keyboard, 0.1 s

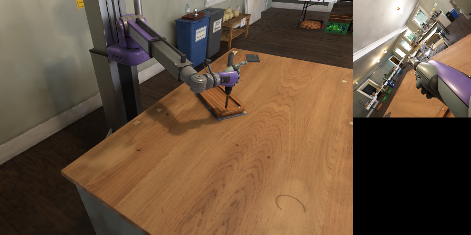R 267 451 1038, 41 1 91, 91 3 -41, 0, tips 65 96 79, 21 33 70, 5 32 73, -11 31 73, -28 42 77. Base. Camera 698, -1 58 82, 100 2 0

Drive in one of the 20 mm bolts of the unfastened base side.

> a1 f1 k1
